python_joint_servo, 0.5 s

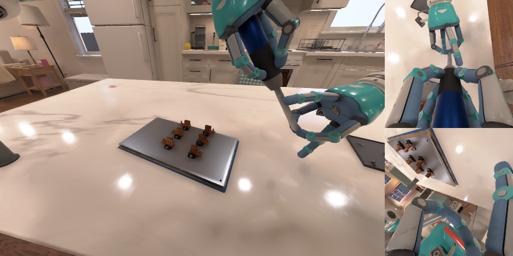R joints 23 36 -11 103 95 -93 -154, 390 -181 109, -17 80 -58, -98 -20 0, 0, tips 0 -4 110, 84 0 118, 0 4 111, -84 0 117. L joints 80 25 -59 92 -84 67 -61, 411 -97 226, -13 -60 -79, -71 -49 50, 23, tips 0 20 121, 17 0 122, 0 -17 121, -20 0 122. Torso joints 410. Base. Camera 166 7 261, 83 7 -56, 8 -100 0
right.servo_j([0.399, 0.627, -0.196, 1.804, 1.661, -1.618, -2.685])
right.gripper.move(0.000)
right.move_thumb(0.000, -0.004, 0.110)
right.move_index(0.084, 0.000, 0.118)
right.move_middle(0.000, 0.004, 0.111)
right.move_ring(-0.084, 0.000, 0.117)
left.servo_j([1.394, 0.429, -1.028, 1.597, -1.474, 1.171, -1.059])
left.gripper.move(0.023)
left.move_thumb(0.000, 0.020, 0.121)
left.move_index(0.017, 0.000, 0.122)
left.move_middle(0.000, -0.017, 0.121)
left.move_ring(-0.020, 0.000, 0.122)
torso.move(0.410)
base.move(0.000, 0.000, 0.000)

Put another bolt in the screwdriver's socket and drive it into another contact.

right.move_thumb(0.000, -0.002, 0.109)
right.move_middle(0.000, 0.000, 0.108)
left.servo_j([1.395, 0.431, -1.029, 1.607, -1.476, 1.169, -1.049])
left.gripper.move(0.009)
left.move_thumb(0.000, -0.009, 0.102)
left.move_index(-0.022, -0.002, 0.088)
left.move_middle(-0.001, 0.022, 0.087)
left.move_ring(0.019, -0.002, 0.090)
